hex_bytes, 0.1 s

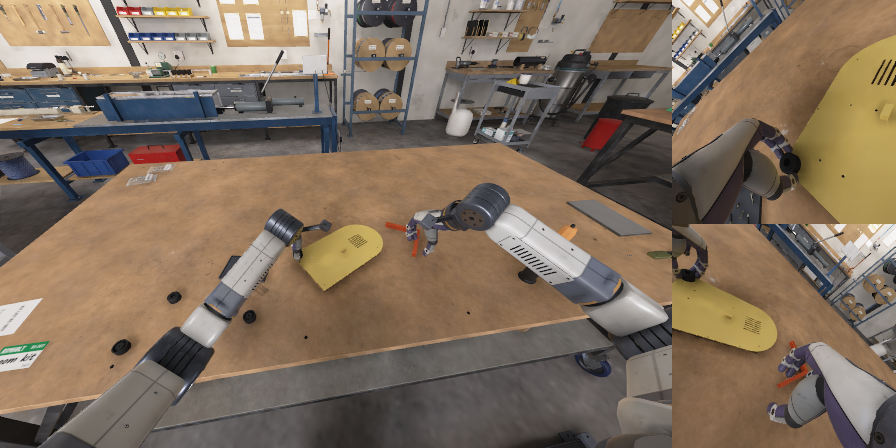R 233 446 446, 0 100 0, -32 0 95, 48, tips 15 16 125, 24 78 125, 6 78 126, -10 40 66, -21 39 59. L -128 544 505, 0 100 -1, 20 -1 -98, 28, tips 15 -24 125, 25 -67 126, 7 -67 126, -10 -43 56, -22 -42 51. Base. Head -8 40. Camera 589, 0 64 77, 100 0 0

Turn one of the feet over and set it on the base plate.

80080080080080080080E8008008008008008008008008008008008008008008008008007CB800800800B0C800800800800800800800800800800800800800800800800800800800800
